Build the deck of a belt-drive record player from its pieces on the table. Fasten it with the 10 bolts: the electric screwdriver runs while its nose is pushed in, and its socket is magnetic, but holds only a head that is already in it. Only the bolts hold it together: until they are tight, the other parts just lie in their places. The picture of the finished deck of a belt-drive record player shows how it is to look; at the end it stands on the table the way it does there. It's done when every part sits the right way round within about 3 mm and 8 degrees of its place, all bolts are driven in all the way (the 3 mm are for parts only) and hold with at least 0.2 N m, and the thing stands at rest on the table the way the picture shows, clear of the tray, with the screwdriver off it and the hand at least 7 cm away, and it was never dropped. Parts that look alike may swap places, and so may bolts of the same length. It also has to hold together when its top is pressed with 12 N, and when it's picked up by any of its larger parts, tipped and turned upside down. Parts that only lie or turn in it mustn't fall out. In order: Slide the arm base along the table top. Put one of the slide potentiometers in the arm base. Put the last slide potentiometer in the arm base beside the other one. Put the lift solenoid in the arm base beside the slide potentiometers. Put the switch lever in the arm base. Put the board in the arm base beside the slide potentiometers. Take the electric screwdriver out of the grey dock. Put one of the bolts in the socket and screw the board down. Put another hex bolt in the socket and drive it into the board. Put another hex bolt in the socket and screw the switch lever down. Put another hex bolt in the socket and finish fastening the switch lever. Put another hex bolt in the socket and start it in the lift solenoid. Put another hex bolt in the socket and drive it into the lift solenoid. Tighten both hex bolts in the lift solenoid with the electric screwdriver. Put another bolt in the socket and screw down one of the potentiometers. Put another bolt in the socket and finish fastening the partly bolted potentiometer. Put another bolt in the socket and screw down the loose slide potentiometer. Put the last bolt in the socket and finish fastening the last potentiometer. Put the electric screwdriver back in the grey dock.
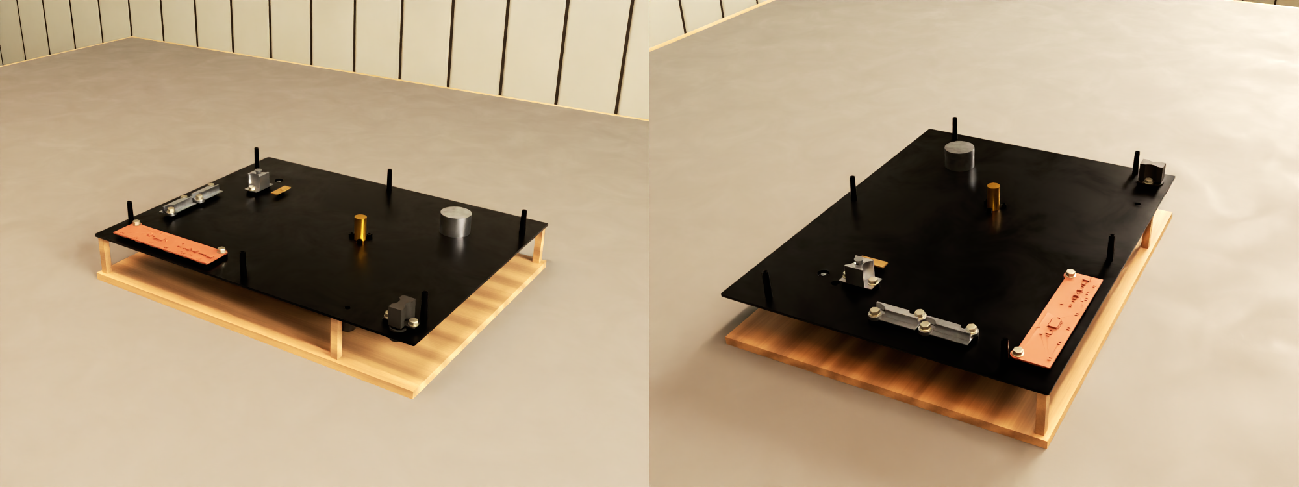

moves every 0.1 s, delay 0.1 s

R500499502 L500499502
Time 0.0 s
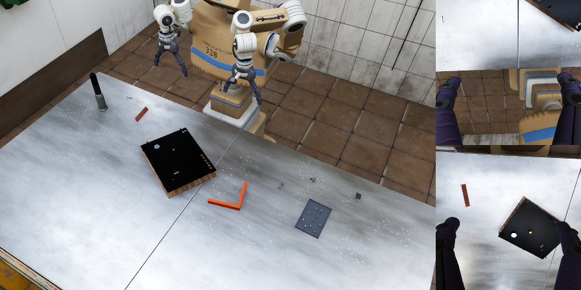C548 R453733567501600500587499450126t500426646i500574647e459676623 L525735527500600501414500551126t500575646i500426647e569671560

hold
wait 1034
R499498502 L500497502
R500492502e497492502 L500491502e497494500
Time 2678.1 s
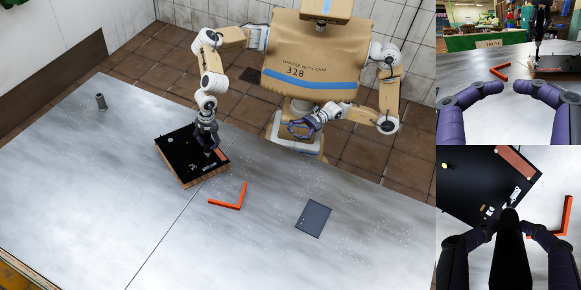C548 R491772494501600498591498458022t500482646i500520646e492690548 L578778514417503444444500583010t500514630i500487631e687783537

hold
R500499501
R501500501
R501500501
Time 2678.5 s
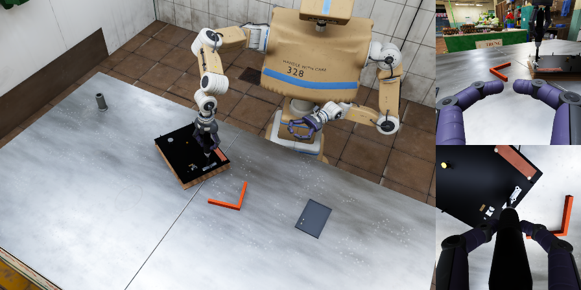C548 R491772494501600498591498458022t500482646i500520646e492691547 L578778514417503444444500583010t500514630i500487631e687783537

R501497501
hold
hold
hold
hold
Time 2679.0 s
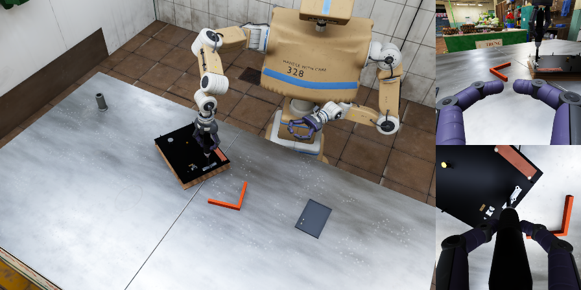C548 R491772494501600498591498458022t500482646i500520646e492691547 L578778514417503444444500583010t500514630i500487631e687783537

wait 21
R502498502
R503498502
hold
Re503497499
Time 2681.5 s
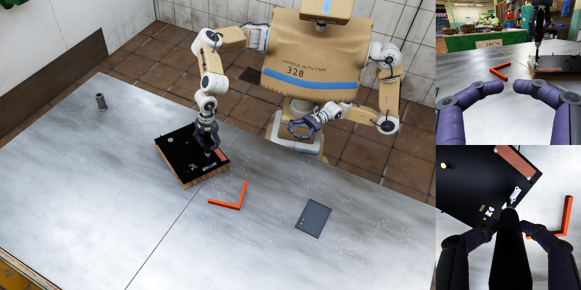C548 R491772494501600498591498458022t500482646i500520646e492691547 L578778514417503444444500583010t500514630i500487631e687783537

hold
R501498501
R501499502
R501499502
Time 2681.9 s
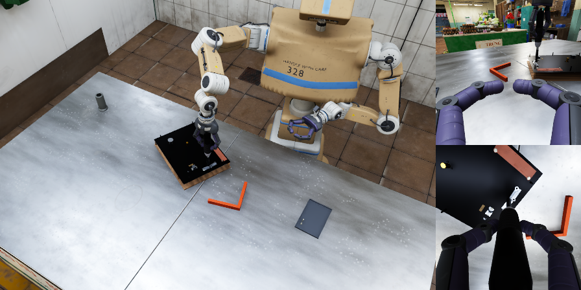C548 R491772494501600498591498458022t500482646i500520646e492690548 L578778514417503444444500583010t500514630i500487631e687783537

hold
hold
hold
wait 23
R501497502
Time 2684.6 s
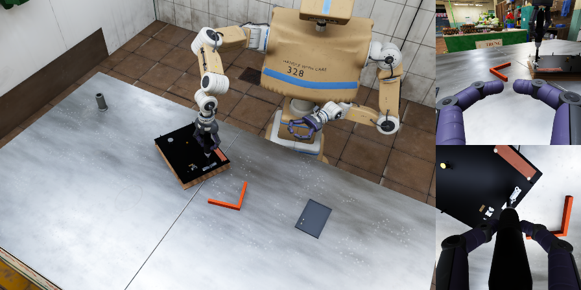C548 R491772494501600497591498458022t500482646i500520646e492690548 L578778514417503444444500583010t500514630i500487631e687783537

R501497502500498500500
R501499501500492500500
R502500501500486500500
R502500501500484500500
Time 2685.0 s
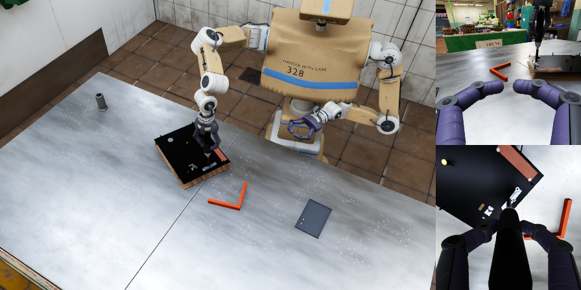C548 R491772494501600497595498468022t500482646i500520646e492690548 L578778514417503444444500583010t500514630i500487631e687783537

R501500501500488500500
R501500501500501500500
R501499501500513500500
R500500501500518500500
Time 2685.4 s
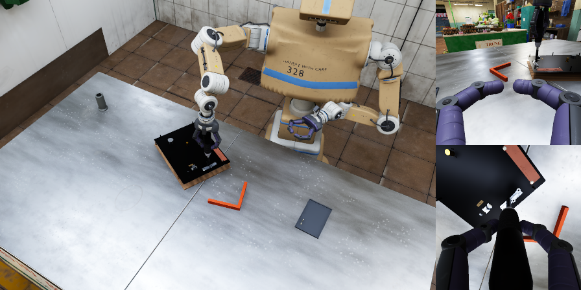C548 R491772494501600497595498469022t500482646i500520646e492690548 L578778514417503444444500583010t500514630i500487631e687783537

R501500501500519500500
R501499502500519500500e502502498
R501499502500518500500
R501498502500514500500
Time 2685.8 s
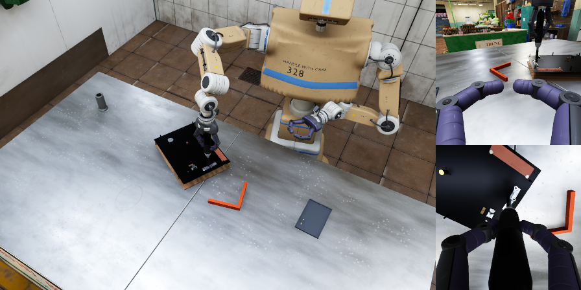C548 R491773494500600497584498445022t500482646i500520646e492691548 L578778514417503444444500583010t500514630i500487631e687783537

R501498502500508500500
R501498501500496500500
R501498501500487500500
R502498501500484500500
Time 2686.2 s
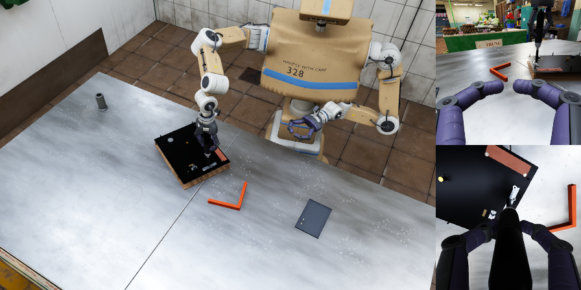C548 R491773494500600497585498447022t500482646i500520646e492691548 L578778514417503444444500583010t500514630i500487631e687783537

R502498502500486500500
hold
hold
hold
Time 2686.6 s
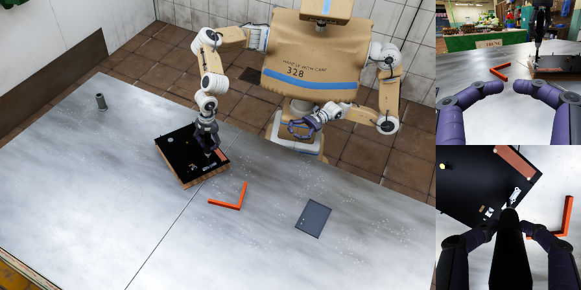C548 R491773495501600497591498458022t500482646i500520646e491690548 L578778514417503444444500583010t500514630i500487631e687783537

hold
hold
hold
hold
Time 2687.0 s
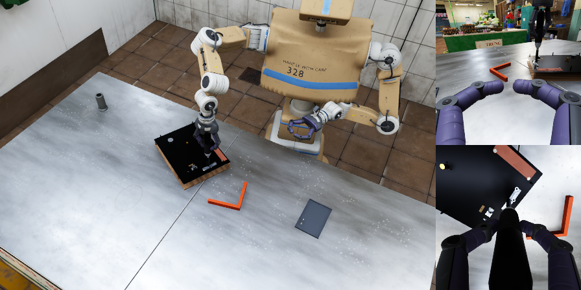C548 R491773495501600497591498458022t500482646i500520646e491690548 L578778514417503444444500583010t500514630i500487631e687783537

hold
hold
hold
hold
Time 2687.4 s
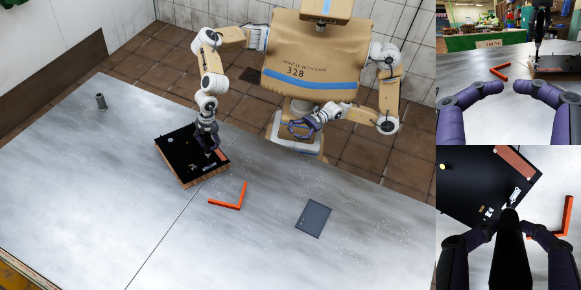C548 R491773495501600497591498458022t500482646i500520646e491690548 L578778514417503444444500583010t500514630i500487631e687783537

hold
hold
hold
hold
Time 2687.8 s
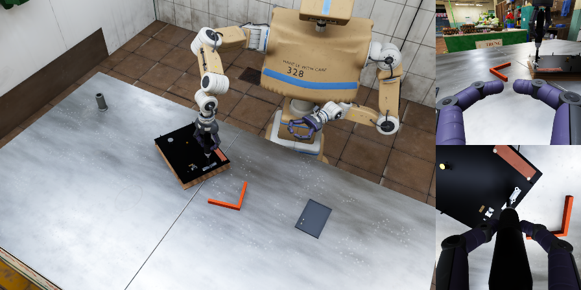C548 R491773495501600497591498458022t500482646i500520646e491690548 L578778514417503444444500583010t500514630i500487631e687783537

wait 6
R501500501
R501503501
R502506501
R502508501
R501507502
